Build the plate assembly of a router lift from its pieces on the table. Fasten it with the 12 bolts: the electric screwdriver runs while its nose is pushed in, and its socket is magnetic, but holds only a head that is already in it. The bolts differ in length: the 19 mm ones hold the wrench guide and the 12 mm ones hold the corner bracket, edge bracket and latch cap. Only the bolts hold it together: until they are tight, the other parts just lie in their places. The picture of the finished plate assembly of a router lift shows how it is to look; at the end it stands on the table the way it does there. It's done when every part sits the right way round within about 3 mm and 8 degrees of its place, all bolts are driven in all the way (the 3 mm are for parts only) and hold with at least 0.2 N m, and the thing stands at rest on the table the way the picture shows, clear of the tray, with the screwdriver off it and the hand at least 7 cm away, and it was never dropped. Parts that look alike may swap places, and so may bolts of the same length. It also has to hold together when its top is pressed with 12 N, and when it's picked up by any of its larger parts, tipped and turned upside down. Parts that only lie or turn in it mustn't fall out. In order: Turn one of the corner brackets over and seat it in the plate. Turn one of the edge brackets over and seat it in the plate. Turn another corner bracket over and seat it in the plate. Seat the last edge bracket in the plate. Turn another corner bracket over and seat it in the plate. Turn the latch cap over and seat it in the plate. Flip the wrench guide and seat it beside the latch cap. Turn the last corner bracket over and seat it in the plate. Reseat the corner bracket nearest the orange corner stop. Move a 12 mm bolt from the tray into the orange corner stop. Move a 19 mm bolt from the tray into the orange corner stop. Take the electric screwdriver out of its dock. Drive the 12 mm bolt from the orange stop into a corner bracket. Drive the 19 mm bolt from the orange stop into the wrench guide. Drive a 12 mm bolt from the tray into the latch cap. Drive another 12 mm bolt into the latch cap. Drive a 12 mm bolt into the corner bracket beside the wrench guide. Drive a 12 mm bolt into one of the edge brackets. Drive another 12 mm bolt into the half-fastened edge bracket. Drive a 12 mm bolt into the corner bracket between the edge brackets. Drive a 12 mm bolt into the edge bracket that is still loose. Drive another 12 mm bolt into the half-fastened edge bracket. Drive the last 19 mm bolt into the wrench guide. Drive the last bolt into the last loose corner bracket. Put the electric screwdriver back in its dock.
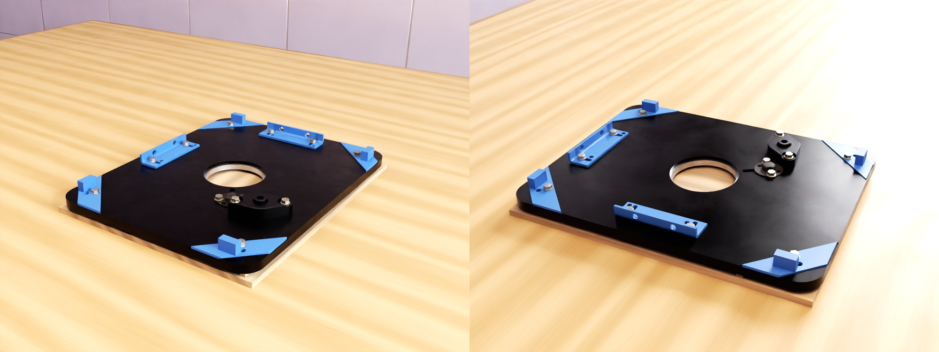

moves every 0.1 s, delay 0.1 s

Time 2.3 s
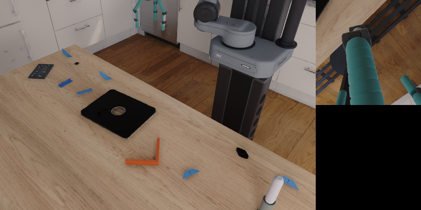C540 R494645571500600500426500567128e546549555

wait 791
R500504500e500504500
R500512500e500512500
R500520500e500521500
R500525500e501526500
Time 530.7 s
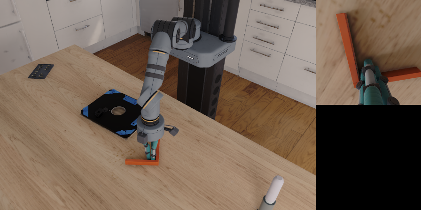C540 R495722432500600500446500584007e509611476

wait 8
R499500500
hold
hold
R500500500500500500505
hold
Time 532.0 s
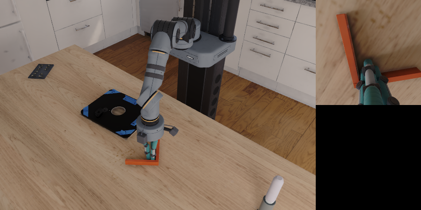C540 R495722432500600500447500584010e509611476

hold
hold
hold
R500498500
R500496500
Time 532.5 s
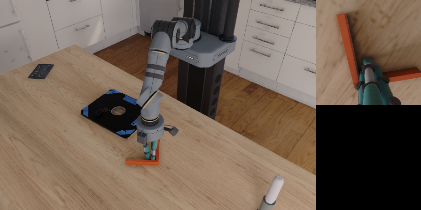C540 R495722432500600500447500584012e509611476

R500491500
R500488501
R500487500
R500490500
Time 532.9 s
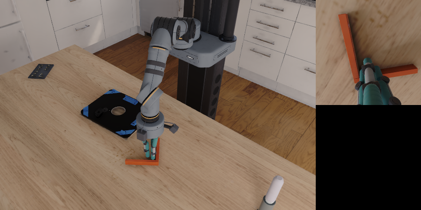C540 R495718432500600500447500585012e509608477

R500494500
R500498500
hold
hold
hold
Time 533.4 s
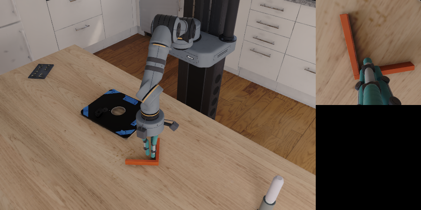C540 R495716432500600500447500584012e509607478

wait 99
R498499502500500500520
R493497506
R485494512500501500500
R478490519499502500500
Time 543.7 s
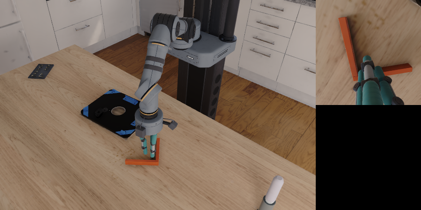C540 R492715435500600500447500585030e507605479

R472486524499502500500
R465482530499502500500
R462481533499502500500
R460483534499503500500
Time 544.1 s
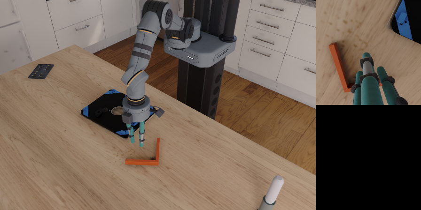C540 R478708447499600497449502586032e499595489

R460487534499503500500
R462492533499502500500
R462496534499502500500
R460498534499503500500
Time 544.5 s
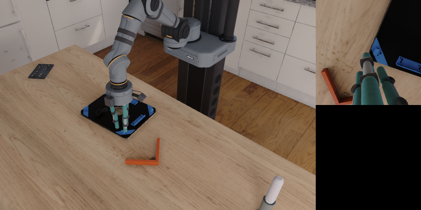C540 R462704462499600495453504588032e488589500

R459500534500503500500
R458501534499503500500
R458501534499503501500
R458500535499503501500
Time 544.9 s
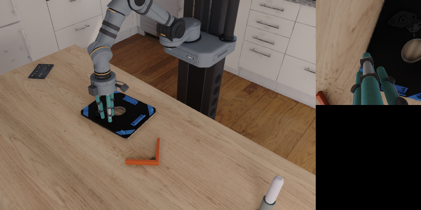C540 R444704477499600493456505590032e476589510

R458500534499503501500
R458499533499502501500
R457499533499502502500
R457499535499503502500
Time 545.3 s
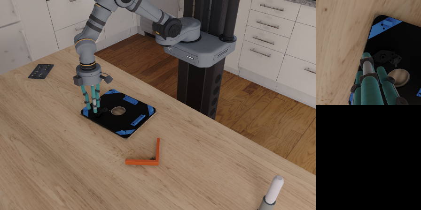C540 R428704489497600492459506591032e467589518

R458501535499503502500
R459504534499503502500
R460508533499503501500
R460511533499503502500
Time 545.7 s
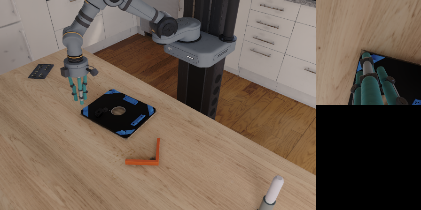C540 R410705504495599491463507593032e457592528

R460514532499502502500
R460516531499502502500
R462516529499502502500
R467513526499502503500
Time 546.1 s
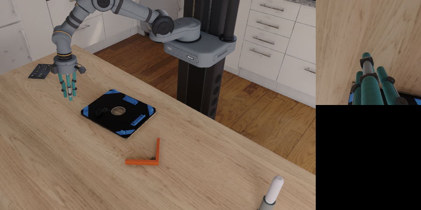C540 R391712520493599489466508594032e442603541

R474509521500502503500
R483506515
R490504508500501501500
R495501503
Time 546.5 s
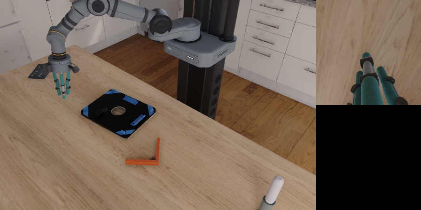C540 R383715527491599490468507595032e438609546

hold
hold
hold
hold
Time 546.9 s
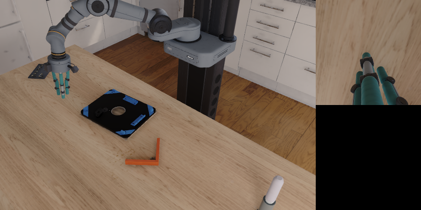C540 R383715527490599489468507595032e438609546

B500496500
B500487500
B500476500
B500464500
B500454500
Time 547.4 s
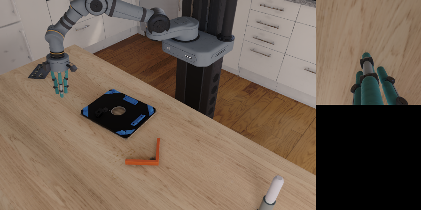C540 R378715531490599490468507595032e431609552

B501446501
R499501501 B501440501
B500436500
B500434500
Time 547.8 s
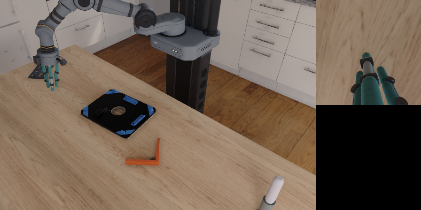C540 R362715545490599490468507595032e418609564

B500434500
B500437501
B501442501
B501448500
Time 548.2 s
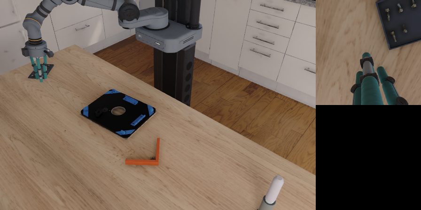C540 R339715567490599489468507595032e392609587

B500456500
B499466500
B500477500
B501488500
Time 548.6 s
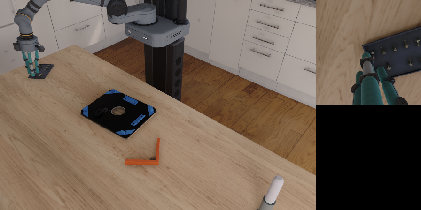C540 R327715578491599489468507595032e382609596

hold
hold
hold
hold
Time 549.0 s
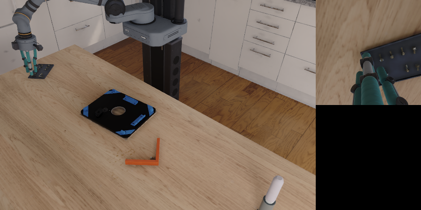C540 R325715579490599489468507595032e380609598

hold
hold
hold
hold
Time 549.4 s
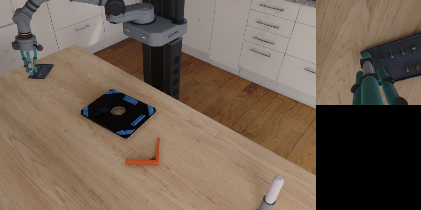C540 R325715579490599489468507595032e380609598

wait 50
R500500500500500500481
hold
hold
hold
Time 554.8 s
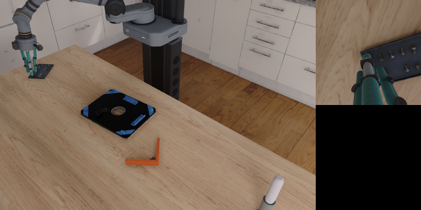C540 R325715579490599489468507595020e380609598

hold
hold
R500502500500502500500
R499506501500508500500
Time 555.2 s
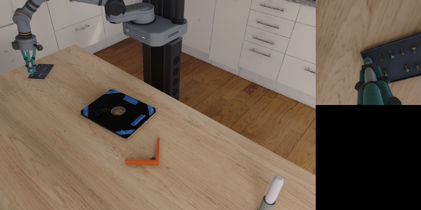C540 R325715579490599489468507595013e380609598

R498509502500511500500
R498511502500510500500
R499511502500507500500
R500509501
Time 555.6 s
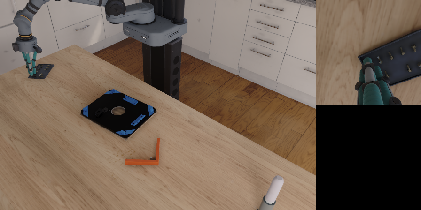C540 R324719580489599491482507598013e379612597

R500505500500500500500
R500503500500497500500
R499501500500494500500
R499500500500491500500
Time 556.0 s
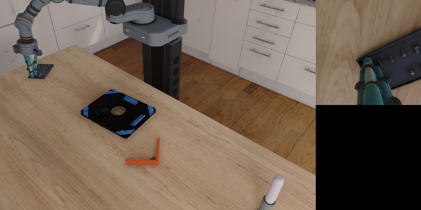C540 R324721580489599491480507598013e378613598

R500500500500490500500
R501500501500493500500
R500500501500496500500
hold
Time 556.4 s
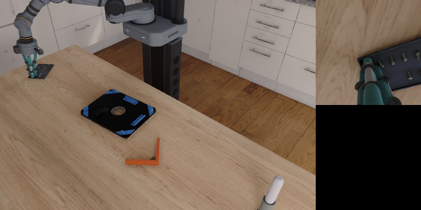C540 R324721581490599490469507595013e378613599

hold
hold
R500500500500500500494
hold
hold
